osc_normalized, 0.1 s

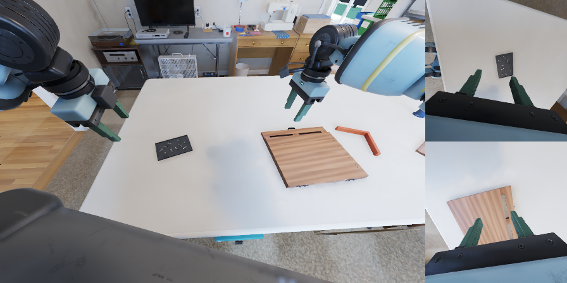R 661 -171 941, -1 2 -100, 94 33 0, 62. L 410 310 1006, 21 0 -98, 96 21 20, 62. Base. Head 13 50. Camera 205 17 1257, 63 14 -77, 22 -98 0

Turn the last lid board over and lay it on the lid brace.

[-0.026, -0.015, 0.006, 0.001, -0.007, 0.007, -0.13, 0.000, 0.000, 0.000, 0.000, 0.000, 0.000, -0.13, 0.000, 0.000, 0.000, 0.000, 0.000]
